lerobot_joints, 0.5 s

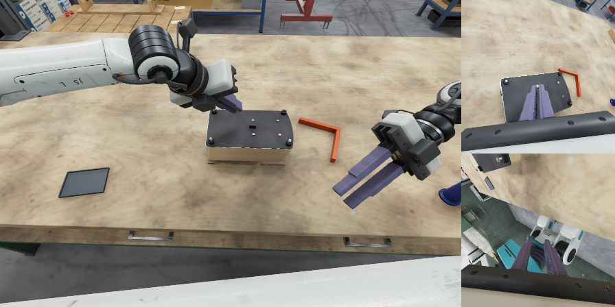R joints 83 78 -104 100 -35 84 24, 292 -252 891, -41 76 -50, -45 -65 -62, 30. L joints 88 26 -93 100 -111 51 -106, 541 -55 914, 40 -51 -77, -23 -86 45, 6. Torso joints 316. Base. Head -5 55. Camera 142 -7 1275, 58 -5 -82, -9 -100 0
{"right_j1.pos": 83.2, "right_j2.pos": 78.3, "right_j3.pos": -104.1, "right_j4.pos": 100.4, "right_j5.pos": -35.4, "right_j6.pos": 84.1, "right_j7.pos": 24.4, "right_grip.pos": 24, "left_j1.pos": 88.1, "left_j2.pos": 25.8, "left_j3.pos": -92.9, "left_j4.pos": 99.9, "left_j5.pos": -110.8, "left_j6.pos": 50.7, "left_j7.pos": -105.8, "left_grip.pos": 5, "t1.pos": 316.1, "forward.pos": 0.0, "left.pos": 0.0, "turn_left.pos": 0.0, "pan.pos": -5.2, "tilt.pos": 54.6}

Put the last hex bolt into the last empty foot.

{"right_j1.pos": 83.2, "right_j2.pos": 78.4, "right_j3.pos": -104.1, "right_j4.pos": 100.4, "right_j5.pos": -35.3, "right_j6.pos": 84.1, "right_j7.pos": 24.4, "right_grip.pos": 24, "left_j1.pos": 91.0, "left_j2.pos": 4.3, "left_j3.pos": -96.6, "left_j4.pos": 78.6, "left_j5.pos": -106.7, "left_j6.pos": 48.4, "left_j7.pos": -140.7, "left_grip.pos": 0, "t1.pos": 316.1, "forward.pos": 0.0, "left.pos": 0.0, "turn_left.pos": 0.0, "pan.pos": -5.2, "tilt.pos": 54.6}
